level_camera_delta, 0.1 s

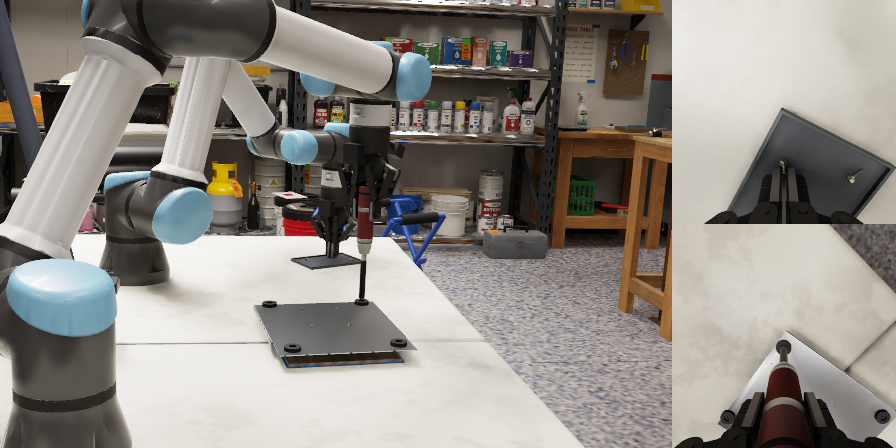R 66 272 1546, 0 100 0, 76 0 -65, 32. L 9 456 2004, -3 100 -4, 87 1 -49, 2. Camera 485, 1 19 98, 100 -4 0

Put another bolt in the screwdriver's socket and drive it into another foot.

R500499500500500500490 L500500500500500500498
